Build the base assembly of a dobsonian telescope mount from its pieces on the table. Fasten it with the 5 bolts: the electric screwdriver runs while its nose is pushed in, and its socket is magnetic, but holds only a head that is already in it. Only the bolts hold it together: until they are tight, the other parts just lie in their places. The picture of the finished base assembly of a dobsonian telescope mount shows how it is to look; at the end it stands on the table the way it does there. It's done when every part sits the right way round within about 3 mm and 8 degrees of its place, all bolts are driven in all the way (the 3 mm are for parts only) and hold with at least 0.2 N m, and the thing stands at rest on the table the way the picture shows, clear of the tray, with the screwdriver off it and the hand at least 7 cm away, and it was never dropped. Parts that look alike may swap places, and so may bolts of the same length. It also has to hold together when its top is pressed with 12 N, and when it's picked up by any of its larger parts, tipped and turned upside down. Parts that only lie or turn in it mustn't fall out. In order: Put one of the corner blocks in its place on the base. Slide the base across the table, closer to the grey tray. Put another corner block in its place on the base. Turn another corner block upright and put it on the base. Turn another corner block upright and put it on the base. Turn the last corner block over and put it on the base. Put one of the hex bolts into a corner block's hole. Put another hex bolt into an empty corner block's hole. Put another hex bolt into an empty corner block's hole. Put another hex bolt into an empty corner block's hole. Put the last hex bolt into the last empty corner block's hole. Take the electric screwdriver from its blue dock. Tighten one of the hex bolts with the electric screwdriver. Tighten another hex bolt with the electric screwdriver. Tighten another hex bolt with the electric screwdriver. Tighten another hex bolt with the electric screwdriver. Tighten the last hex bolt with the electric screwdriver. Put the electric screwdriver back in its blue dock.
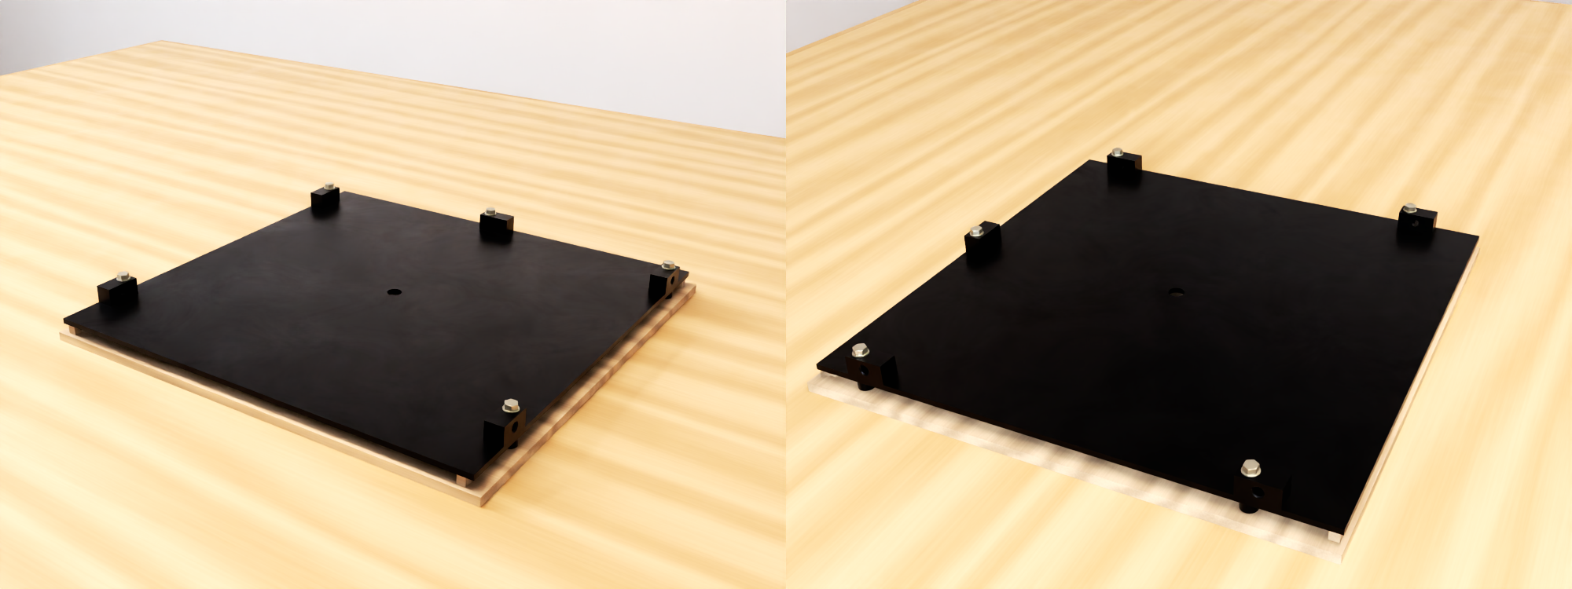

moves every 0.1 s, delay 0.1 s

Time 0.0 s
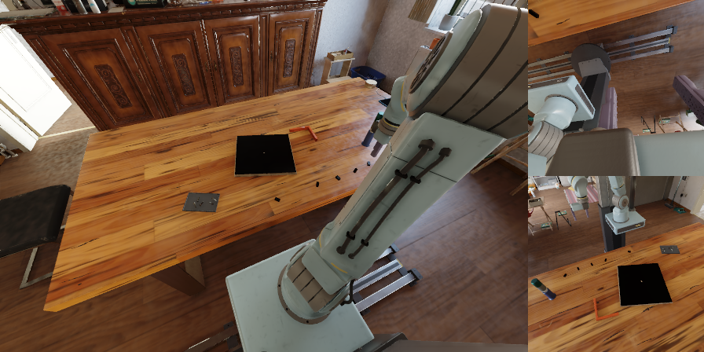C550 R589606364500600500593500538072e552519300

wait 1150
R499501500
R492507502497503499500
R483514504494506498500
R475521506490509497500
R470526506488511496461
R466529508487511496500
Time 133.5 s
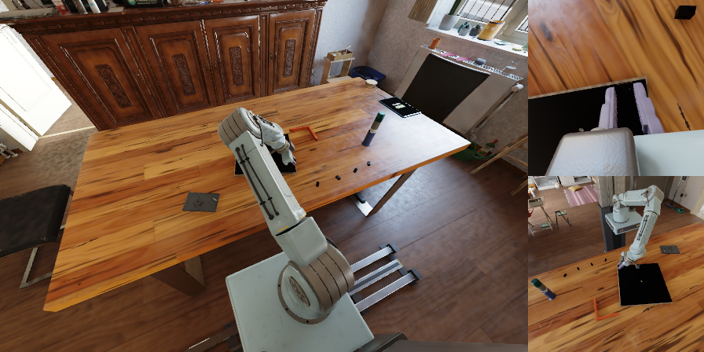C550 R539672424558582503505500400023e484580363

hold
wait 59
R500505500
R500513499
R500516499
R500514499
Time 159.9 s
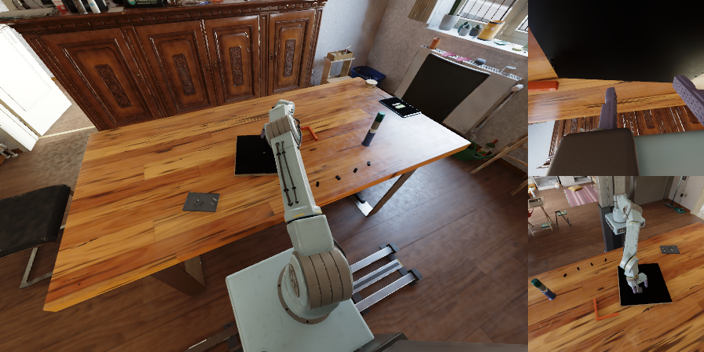C550 R515668475481590538410499456072e515596378

R492503523513514504500
R492504522513514504500
R493505522513514503500
R493506522513514502500
R494508520512513501500
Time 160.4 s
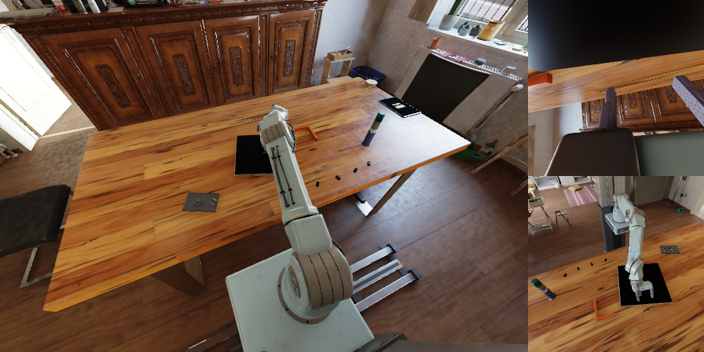C550 R511669487488578562402499481072e511602379

R496510515509509500500
R497509509506505500500
R499505504503503500500
hold
hold
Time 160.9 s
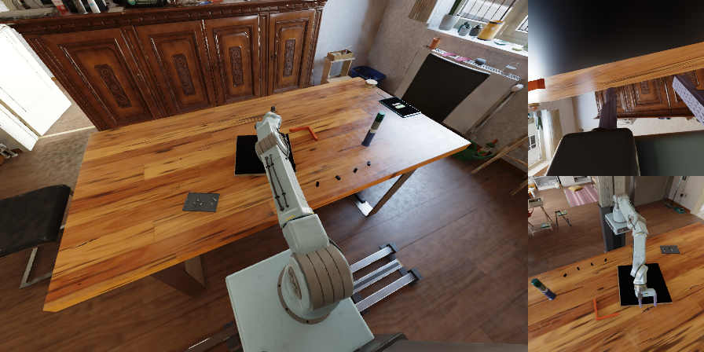C550 R509673494497569573400499496072e507612379

hold
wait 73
R500503500
R499511500500499499500
R498518499
R498519500
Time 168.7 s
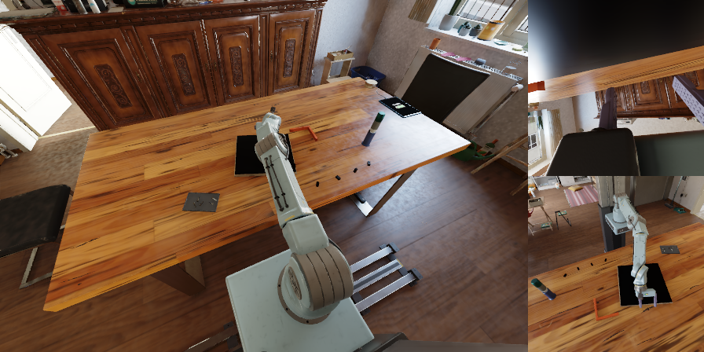C550 R509675494497568573400500496072e507614379

R500515499501500500500
R501512496
R501507493
R500505491
R501505488
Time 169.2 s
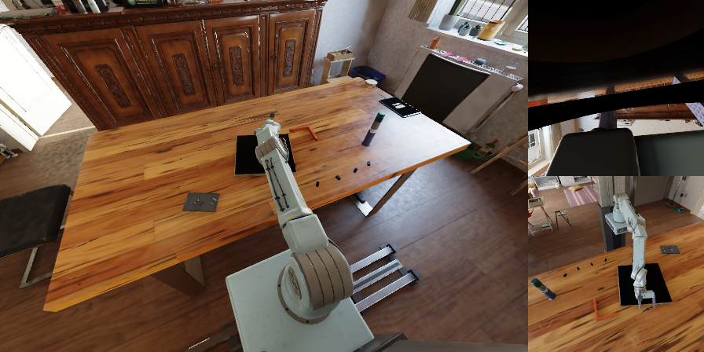C550 R508682492497568574400500496072e507616379

R501506482
R502507477
R502508475
R501509474
R499508475
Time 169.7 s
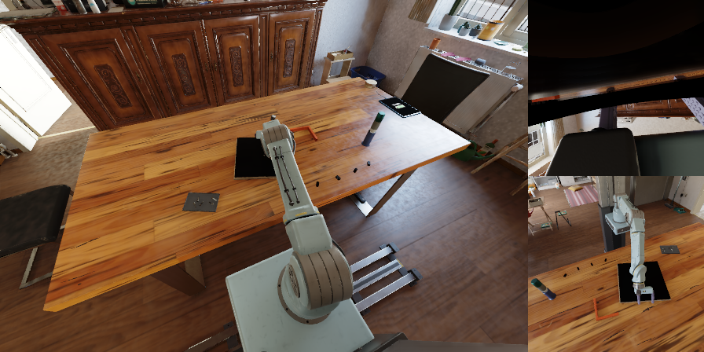C550 R509682485498567575400500497072e513602379

R499508474
R499508474
R500508474
R500508475
R500509475
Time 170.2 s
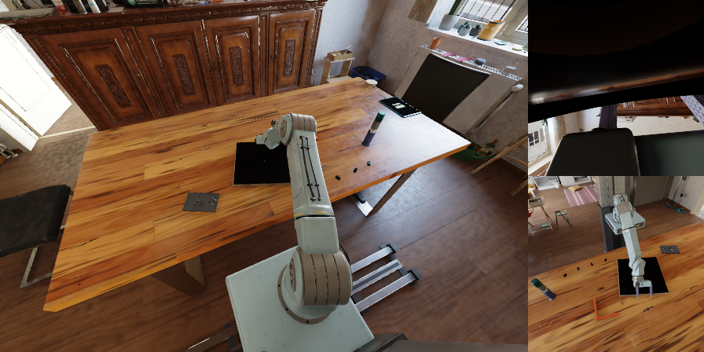C550 R509682474498567575400500497072e529592379

R500509475
R501509474
R501509474
R500509475
R500508478
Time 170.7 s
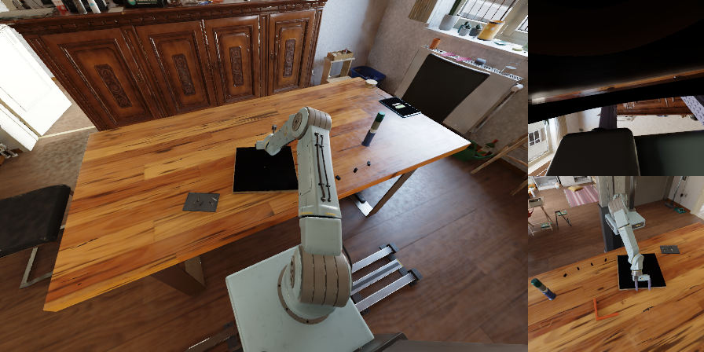C550 R510682463498566575400500497072e537587377

R500506485
R500502496
R500495504
R500485506
R500477505e489480494
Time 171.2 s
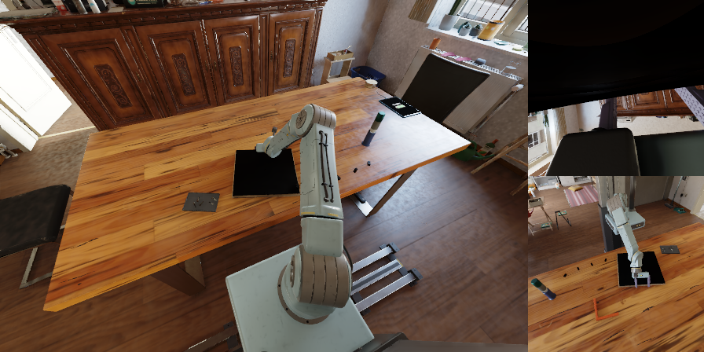C550 R510681459497568573400500496072e539584376

R500478501
R499483500
R501491500
hold
hold
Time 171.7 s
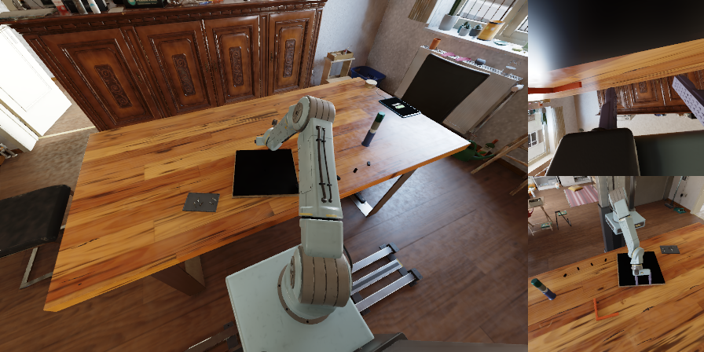C550 R510672460497568573400500496072e535576373

hold
hold
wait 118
R503495497498498500500
R507489492495495499500
R513488485492491499500
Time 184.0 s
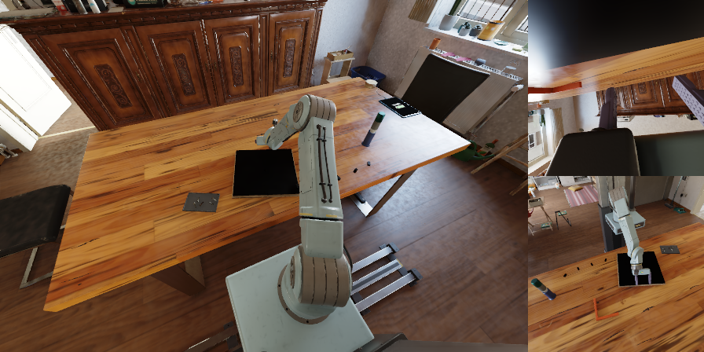C550 R511670459496569572400500494072e535575373

R517492479489488498461
R521495476487486498500
R520497476487486497500
R521498476487486496500
R520499475487486495500
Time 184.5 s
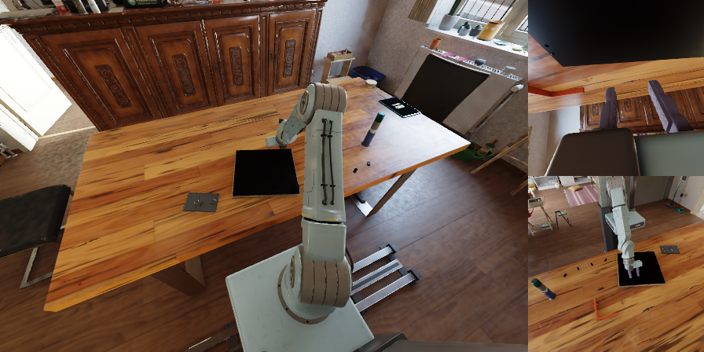C550 R520667447484583553405501470034e538564367

R521499475487486495500
R521499475487486494500
R522500475488486493500
R521500475488486493500
R521501475488486492500
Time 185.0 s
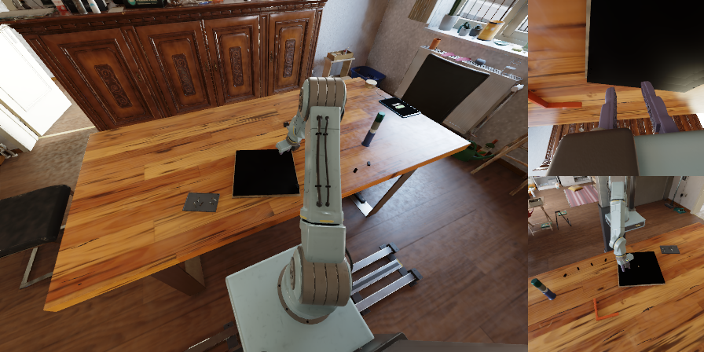C550 R531666434483594529416501446033e535559364

R521502475489485491500
R521502476490485491500
R522502477490486491500
R523502476490486490500e497498499
R523502476491486489500
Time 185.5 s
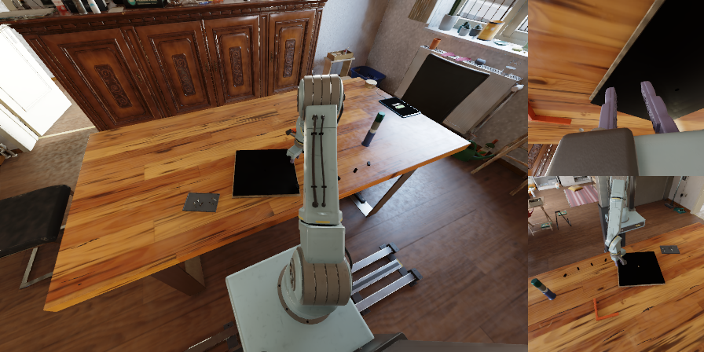C550 R542667421493600507433500426033e533557362

R524503477492486489500
R523505477492486488500
R523505477493486488500
R523504477494486488500
R524505479495486488500
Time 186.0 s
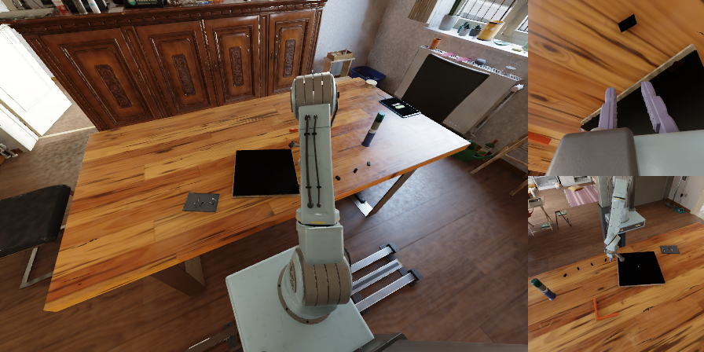C550 R555669408514599493455500411033e529556362

R523508481495486488500
R519511484496488489500
R513512488498492492500
R507509493499496496500
R503504498
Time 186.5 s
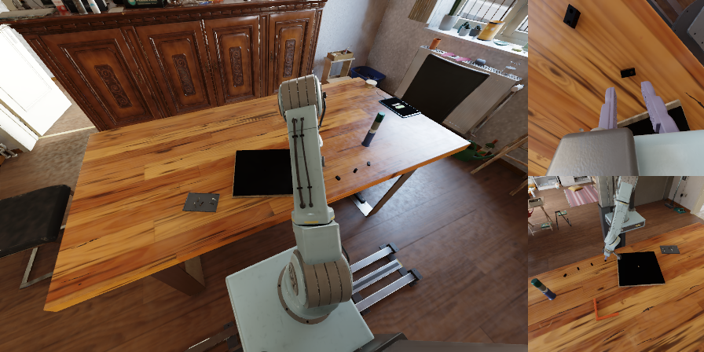C550 R564674399533594492474501403033e522559363

hold
hold
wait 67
R501503499
R503510497
R505517495
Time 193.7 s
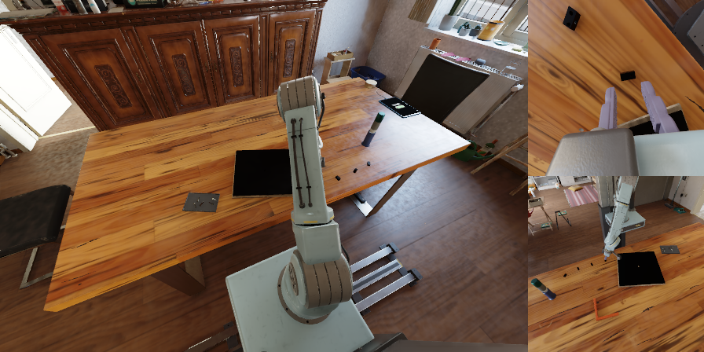C550 R565674399533594492474500403033e522560364

R504519495499499499500
R503517497
R501514499500500500500
R500509500
hold
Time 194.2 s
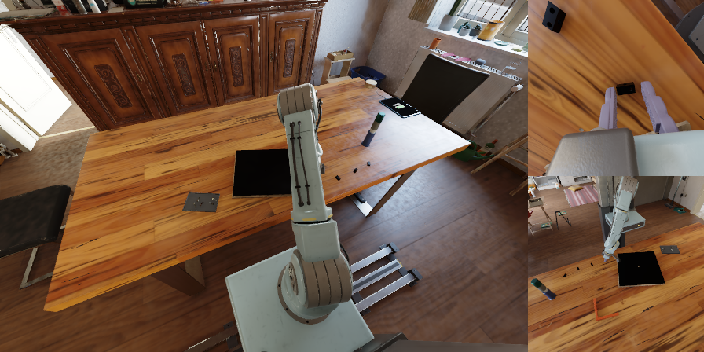C550 R567683397534594491475500403033e523566368

hold
hold
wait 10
R500500499
R500500498500500500467
R500500499
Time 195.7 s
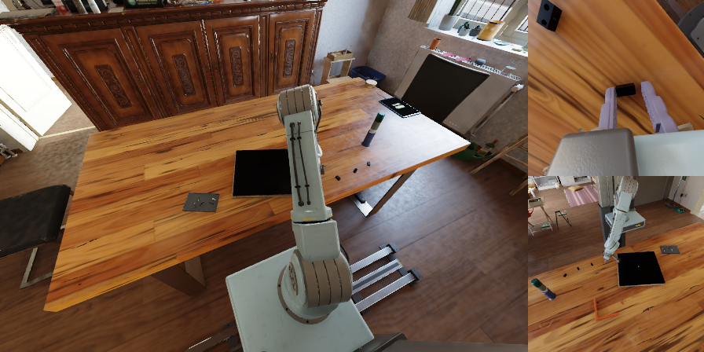C550 R566684397534594491475500403033e523567368

hold
hold
hold
hold
R500498500
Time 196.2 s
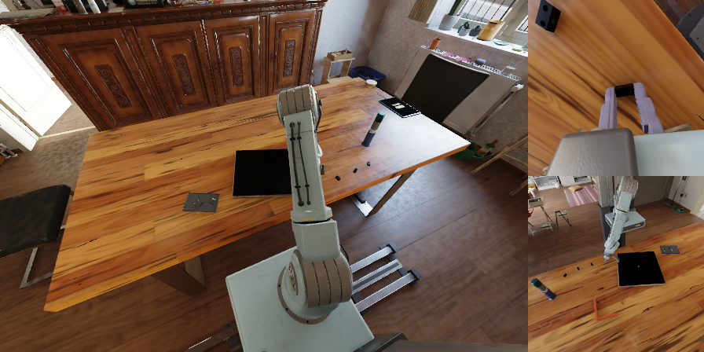C550 R566684397534594491475500403023e523566368

R500493500
R500487501
R500483501e503486492
R500484500
R501491500
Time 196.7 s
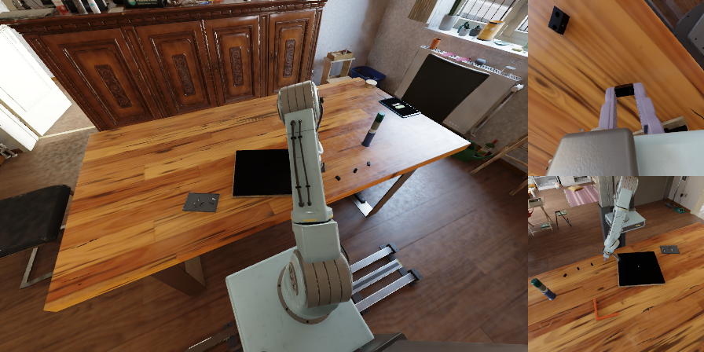C550 R566679397534594491475500403023e523563366

hold
R500500500
hold
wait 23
R499498500
R492492499500499500500
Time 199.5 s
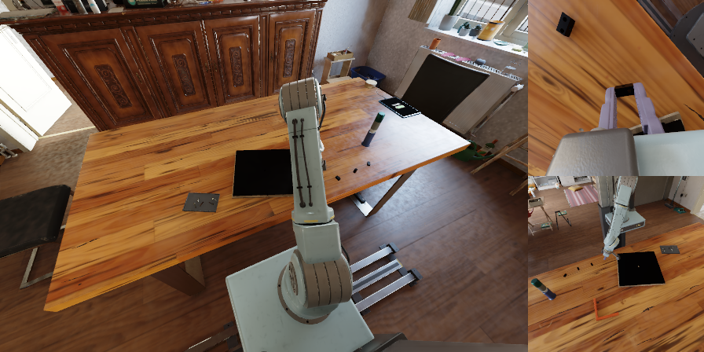C550 R567677397534594491475500403023e523561365

R481485499500498500500
R468483498500498500500
R458485497500497500500
R454489496500496500500
R452491495500496500500
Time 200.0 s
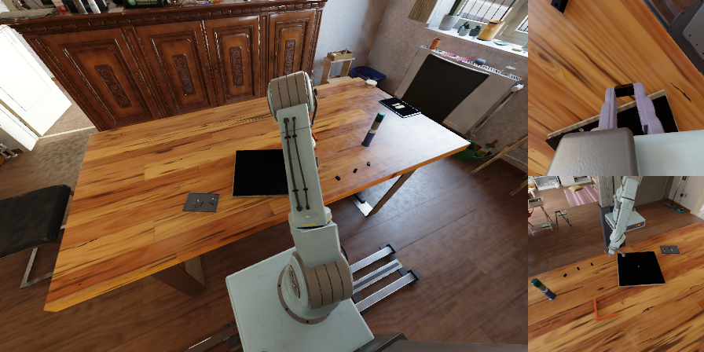C550 R554670396534594493478500402023e514555359

R452493494500496500500
R452494494500496500500e473494484
R451496495500496500500
R450497496500496500500
R450497497500496500500
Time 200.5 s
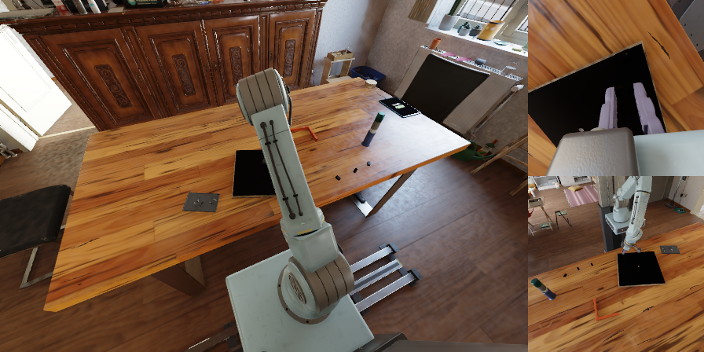C550 R527666393534594495486500401023e498551351

R452498497500496500500
R451499497500496500500
R451500496500496500500e479503488
R449501494500496500500
R450502494500496500500
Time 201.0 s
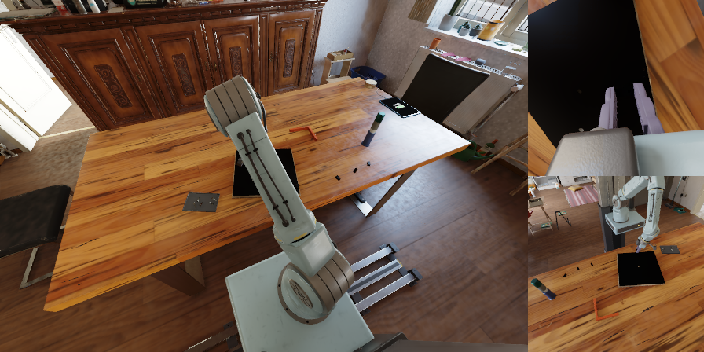C550 R501665392535594498493500400023e484552344

R450504495500496500500
R451506496500496501500
R453509495500496501500
R459511495500496500500
R471513497
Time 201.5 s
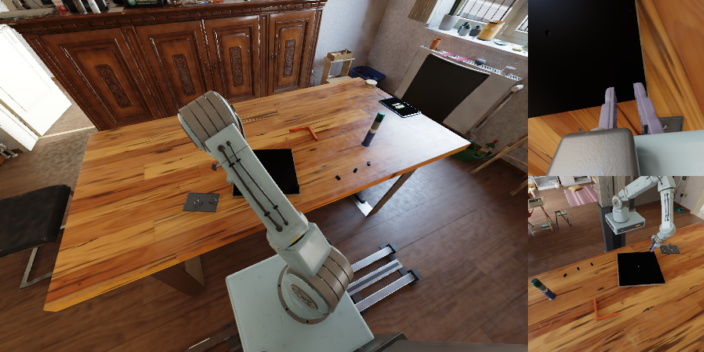C550 R474668389534594501501500400023e471558338

R484513499
R494508500
hold
hold
hold
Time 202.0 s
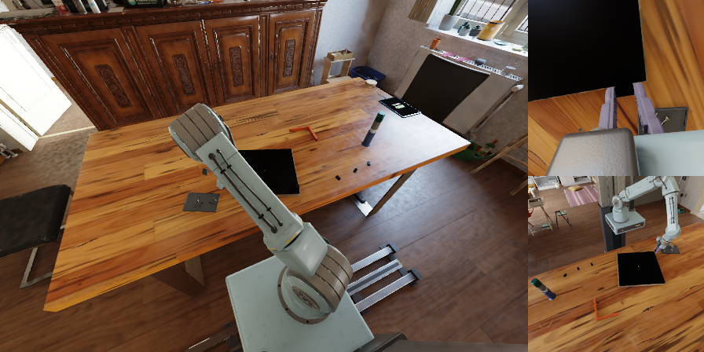C550 R465673388535594501503500400023e465563338

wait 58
R500503500
R501511500
R502516499499499501500
R501515499
R501510500500500500500
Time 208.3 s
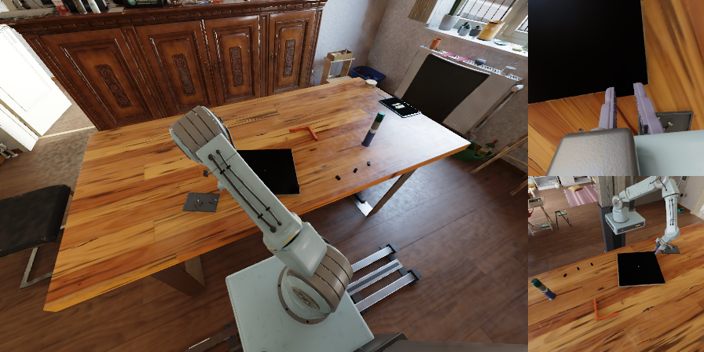C550 R465676388534594501503500400023e465565339

R500507500
R500504500
R500502500
R500502499
hold
hold
R500501500
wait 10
R500500500500500500515
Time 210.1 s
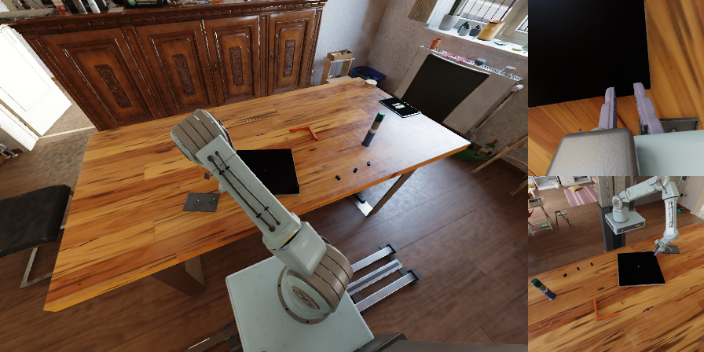C550 R466680388534594501503500400023e464568340

R500500500500500500504
R500500500500500500509
R500500501
R500498502
R500494502
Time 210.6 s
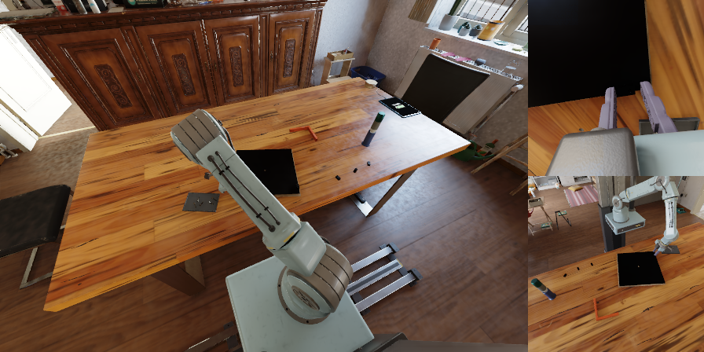C550 R466680388535594501503500400032e464568340

R500489501
R501486500
R501488500
R500494500
hold
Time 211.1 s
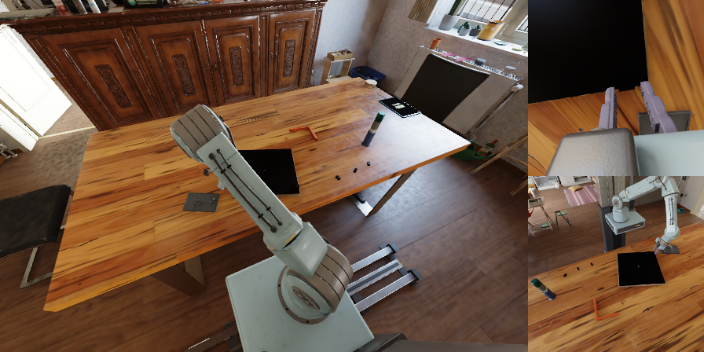C550 R466674389534594501503500400032e465564339

hold
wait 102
R504497501500501501500
R512491501500502503500e516486505
R524487502500504506500
R536488503500506509500
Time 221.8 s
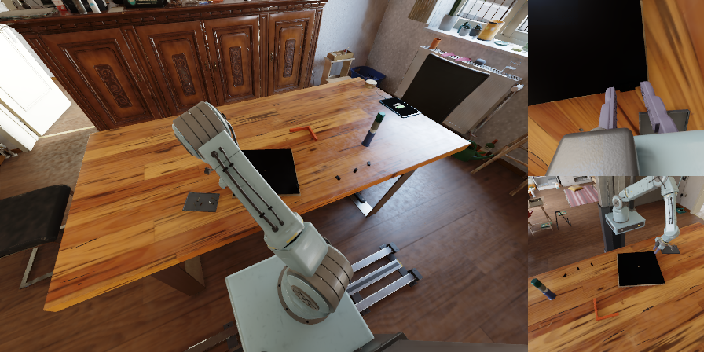C550 R468672389533594501502500400032e469561339

R544490504500508511500
R549491505500508512500
R550492505501508512489
R550494505501509512500
R549495505501509512500
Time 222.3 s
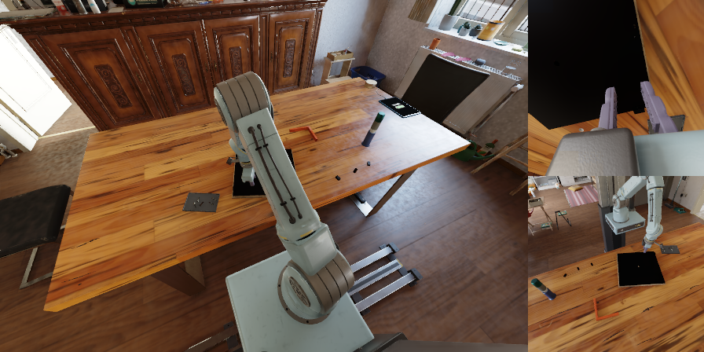C550 R491667391514599499488500401029e492549346

R549495506502509512500
R548495507503508512500
R549497507503508512500e557495505
R549498507503508511500e550498502
R548497507503508511500e550500500
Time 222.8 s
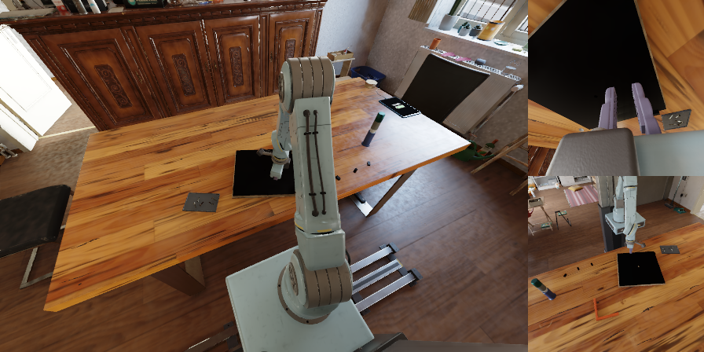C550 R518665394491600503472500404021e523544351

R548497507504508511500
R548498507504509511500
R549499507504509511500
R549499507505508511500
R550499506506508510500
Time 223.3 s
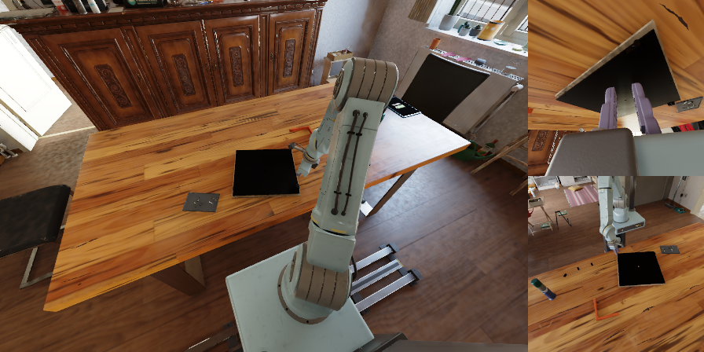C550 R544663398473595513457500410021e553545349

R552500507506508510500
R551500507506508511500
R552501507506509511500e552519482
R551501506507509510500
R551501507508509510500
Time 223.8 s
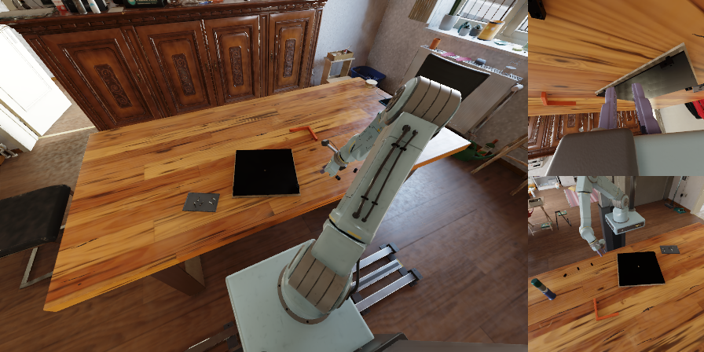C550 R572663401458586528444500417021e581553341

R550501508508508509500
R551503508508508509500
R551504507508509509500
R551504507508509509500
R549505509508508508500
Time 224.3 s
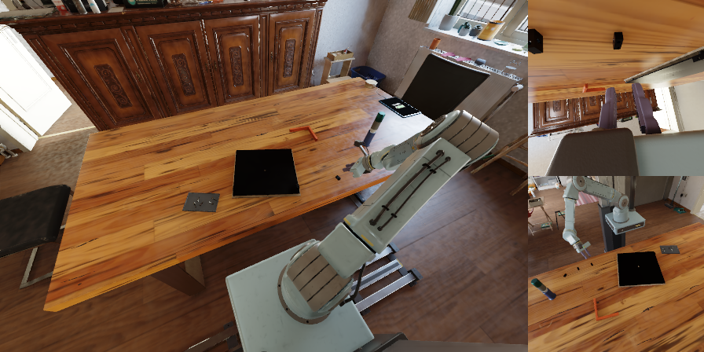C550 R600664404450573547431500428021e602566331

R548508509508508508500e529537487
R543510508508507506500
R531511505506506504500
R516511504504504503500
R507506501
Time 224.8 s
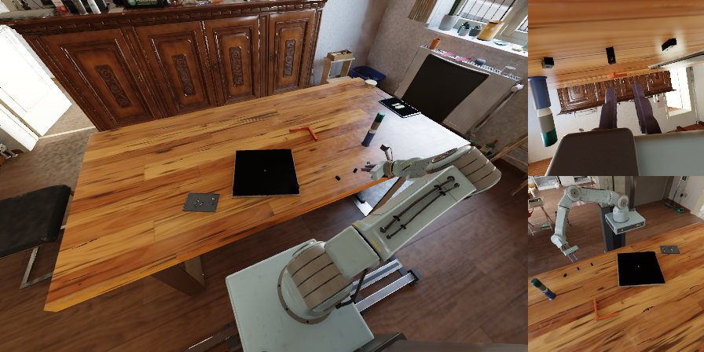C550 R623669408449559563422500437021e615584326

R502502500
hold
hold
hold
hold
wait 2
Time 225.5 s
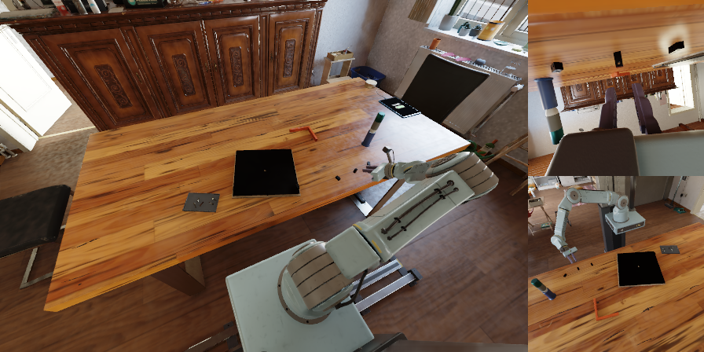C550 R625671409450557565421500439021e616587325

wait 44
R499502502
R495506506
R491511510499499500500
R489515512
R490518511500499499500
R492518509
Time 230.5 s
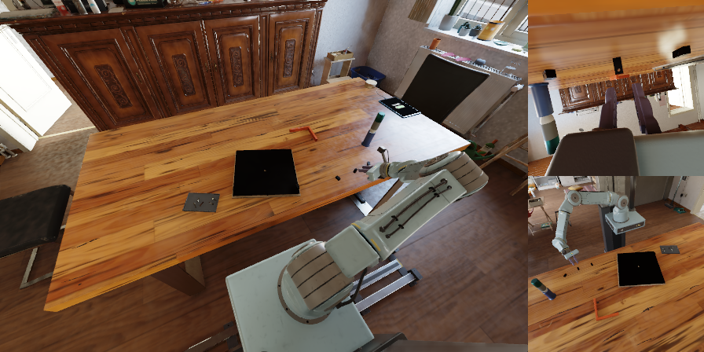C550 R622675412449558564422500438021e616590329

R495516506
R498513503
R499508501
hold
R500500500
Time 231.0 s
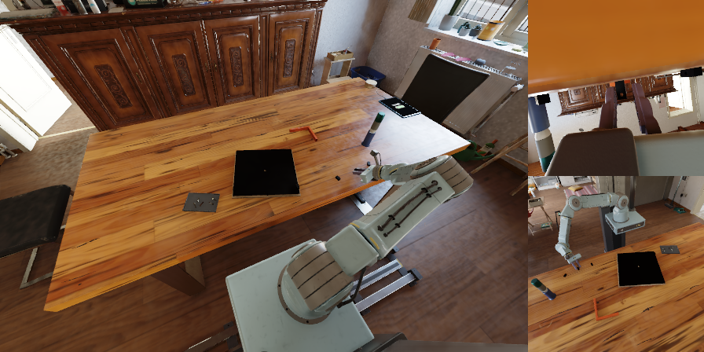C550 R619683415449558564422500437021e615596332

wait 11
R500500499
R500500499500500500479
hold
hold
hold
